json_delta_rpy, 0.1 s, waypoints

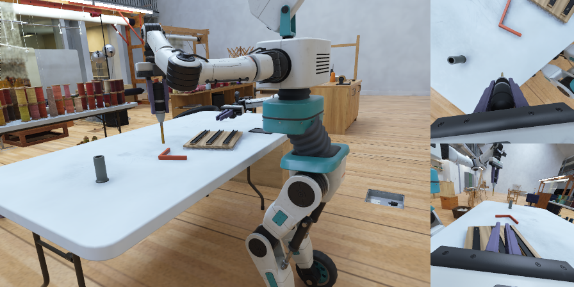R 504 -140 124, -3 99 -15, 100 3 0, 13. L 384 406 258, -1 0 -100, -55 -84 0, 37. Base. Camera -377 1136 409, 56 -78 -26, -82 -57 -5

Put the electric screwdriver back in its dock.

{"right": {"position": {"x": -0.9, "y": -1.3, "z": 0.2}, "rotation": {"roll": 0.0, "pitch": -0.1, "yaw": -0.4}}, "left": {"position": {"x": 0.3, "y": -1.1, "z": 1.8}, "rotation": {"roll": -0.3, "pitch": -0.5, "yaw": -0.7}, "grip": 0.08}, "base": {"forward": 45.2, "left": 0.8, "turn_left": 1.3}}
